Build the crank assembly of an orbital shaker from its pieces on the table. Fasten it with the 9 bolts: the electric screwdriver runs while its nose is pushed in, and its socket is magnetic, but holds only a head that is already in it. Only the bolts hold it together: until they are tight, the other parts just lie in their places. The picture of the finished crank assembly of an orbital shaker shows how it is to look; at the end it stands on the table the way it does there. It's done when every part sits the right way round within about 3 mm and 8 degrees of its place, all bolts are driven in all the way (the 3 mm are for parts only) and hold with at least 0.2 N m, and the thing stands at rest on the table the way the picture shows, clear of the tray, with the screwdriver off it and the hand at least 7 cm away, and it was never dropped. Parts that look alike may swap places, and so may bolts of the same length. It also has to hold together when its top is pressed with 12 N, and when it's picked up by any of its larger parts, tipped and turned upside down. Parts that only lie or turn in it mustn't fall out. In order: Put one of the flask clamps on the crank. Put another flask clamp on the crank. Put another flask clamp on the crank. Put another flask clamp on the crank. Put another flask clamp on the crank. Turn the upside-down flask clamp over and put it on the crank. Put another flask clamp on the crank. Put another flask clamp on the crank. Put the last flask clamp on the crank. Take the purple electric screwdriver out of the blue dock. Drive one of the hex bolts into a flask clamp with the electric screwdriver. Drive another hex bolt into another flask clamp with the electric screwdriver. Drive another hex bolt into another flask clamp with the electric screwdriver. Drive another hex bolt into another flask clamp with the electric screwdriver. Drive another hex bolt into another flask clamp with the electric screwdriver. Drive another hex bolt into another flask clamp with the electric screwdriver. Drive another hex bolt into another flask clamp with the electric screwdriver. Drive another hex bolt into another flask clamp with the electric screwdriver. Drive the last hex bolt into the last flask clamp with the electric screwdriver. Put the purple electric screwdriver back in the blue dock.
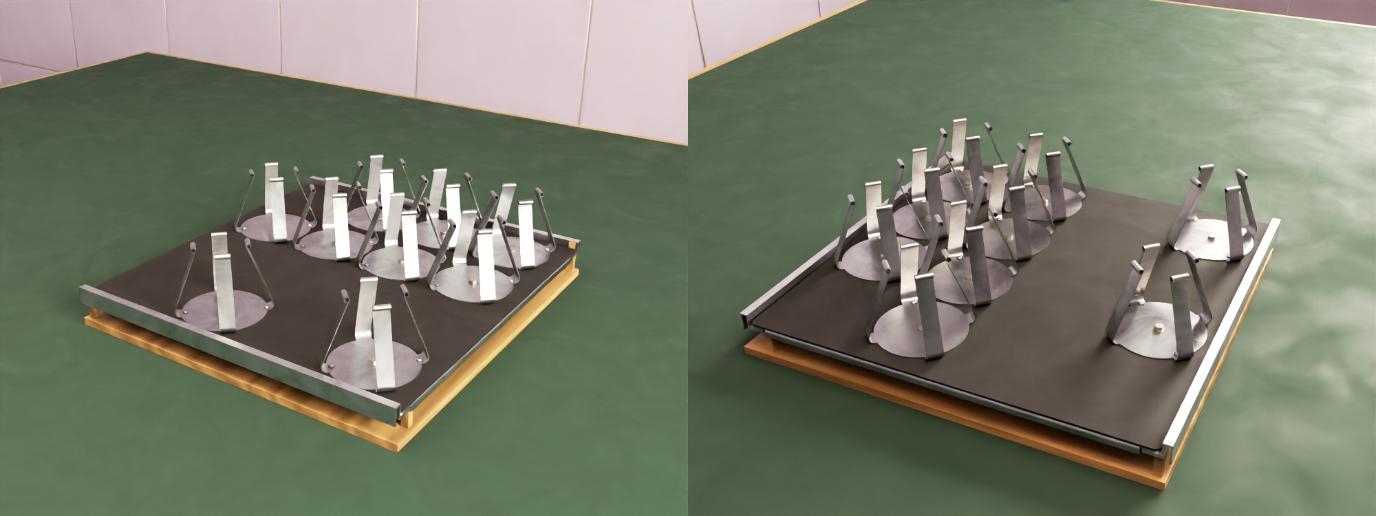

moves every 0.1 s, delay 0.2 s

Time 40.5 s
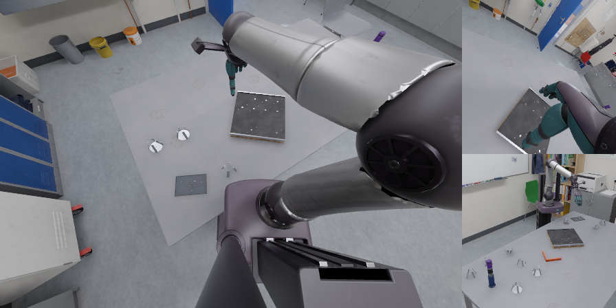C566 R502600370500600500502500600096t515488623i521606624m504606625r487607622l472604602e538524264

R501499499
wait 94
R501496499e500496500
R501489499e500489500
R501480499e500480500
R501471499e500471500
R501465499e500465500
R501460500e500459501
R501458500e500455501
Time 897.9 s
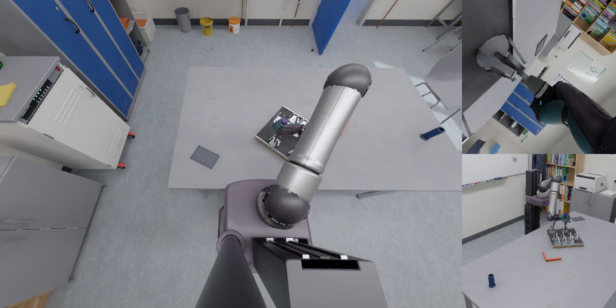C566 R559669376453512588413514452000t535564602i520538567m506536567r491532563l478531560e575574333

hold
hold
Rl500510487
hold
hold
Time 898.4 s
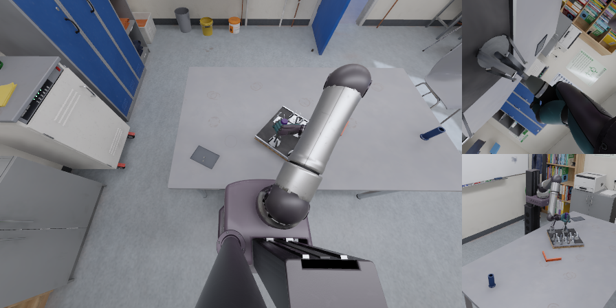C566 R559669376453512588413514452000t535564602i520538567m506536567r491532562l478531560e576574333

hold
hold
hold
hold
hold
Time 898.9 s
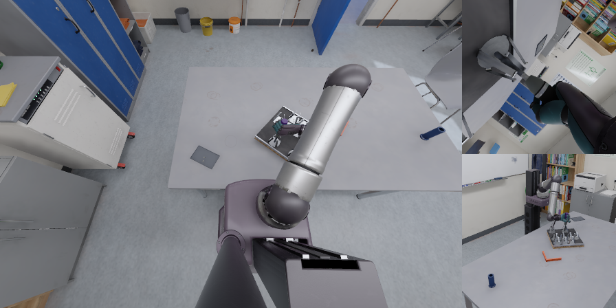C566 R559669376453512588413514452000t535564602i520538567m506536567r491532562l478532560e576574333

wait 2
Re510501495
hold
Rl499510486
hold
Rm499509495
R500499499
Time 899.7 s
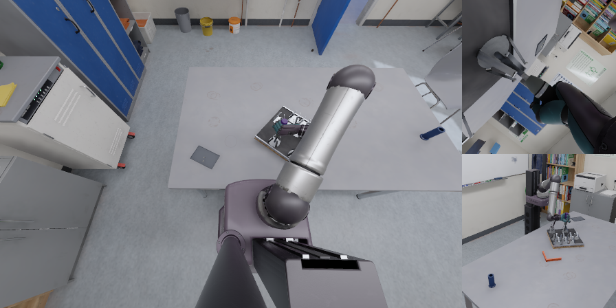C566 R559669376453512588413514452000t535564602i520538567m506536567r491532562l478532560e577573332

R500496498
R500492497
R500488497
R501484497
R500485498
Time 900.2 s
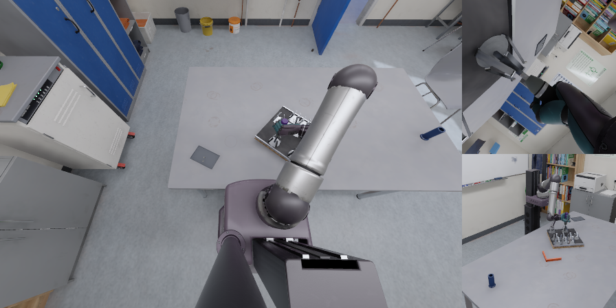C566 R559668375453512588413514452000t535564602i520538567m505537567r491532562l478531560e577573331

hold
hold
Rm500508494
R500498499
hold
Rl500510487
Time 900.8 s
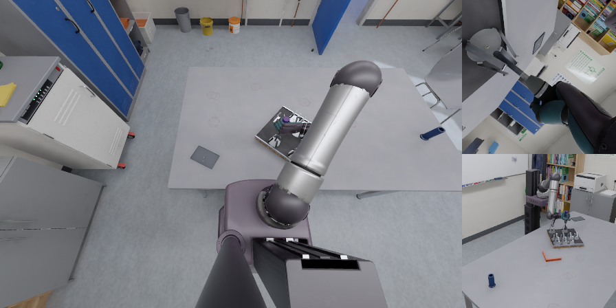C566 R559664375453511588413514452000t535564602i520538567m505536567r491532562l478531560e577569329

hold
hold
Rr499511497
hold
hold
hold
hold
hold
hold
Rr498511497
hold
hold
hold
hold
hold
Rr499511495
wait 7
Rr499510495
hold
hold
Rm500509495r498510494
hold
hold
hold
hold
hold
Rr499511496
hold
hold
hold
hold
hold
Rm500508494
hold
hold
R500497499
R500491499
R501481499
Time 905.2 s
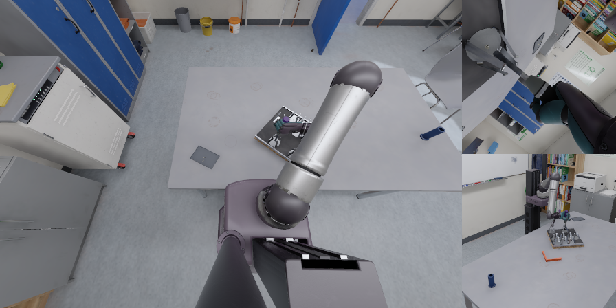C566 R559664375453511588413514452000t535564602i520538567m506536567r491532562l478531560e577569329

R501467499
R498459498499500498500
R490458497499500496500
R479467496500501492500
R463483495500502486500m499509495r499511497
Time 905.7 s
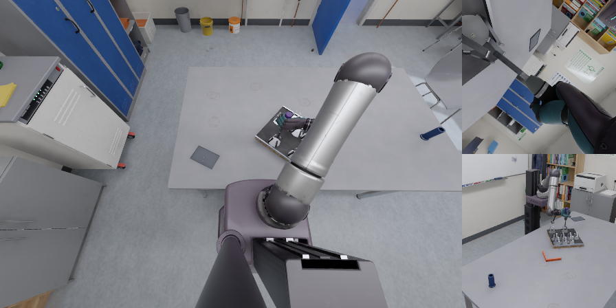C566 R559654375454512588413515452000t535564602i520538567m506536567r491532562l478531560e574563326

R451498494500502482500
R441508493500503479500
R436513492499503477500
R435516491499503477500
R435518490499502477500
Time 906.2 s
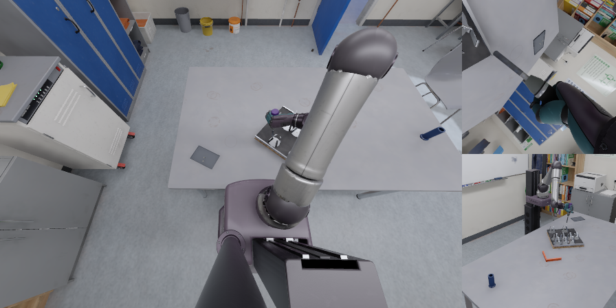C566 R543650374460520589417533455000t535564602i520538567m505537567r491532563l478532560e560548319

R435519489499502478500r498511496
R435519490500502478500m500508494
R436520490500502478500
R437522490500502479500
R437524490499502480500
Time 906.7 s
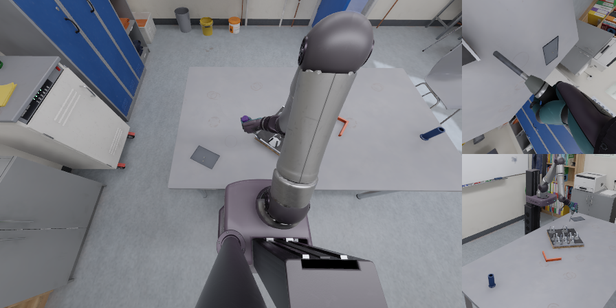C566 R516658372471530591430557458000t535564602i520538567m505537567r491532563l478532560e541540314

R437525490499502481500
R438525489499502482500
R438524488500502483500
R438524486500501484500
R437524485501501485500
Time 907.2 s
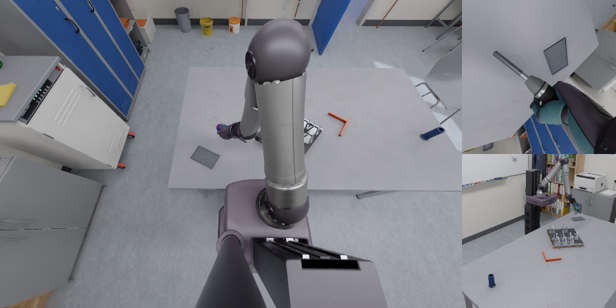C566 R492669369483537591447575460000t535564602i520538567m505536567r491532563l478532560e519541312

R436523485501501486500
R435522485501501487500
R436520485501501488500
R437519486501500489500
R438519486501500490500
